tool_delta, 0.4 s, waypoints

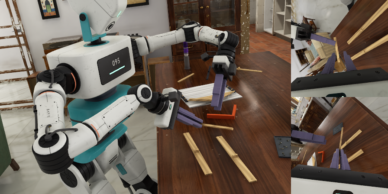R 124 474 879, 71 63 32, -35 70 -61, 6. L 200 433 919, -33 75 -57, 37 66 65, 34. Base. Camera 663, -5 37 93, 99 13 0

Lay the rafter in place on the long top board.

R500500500500500500494 L502492509508500500500 B500500500
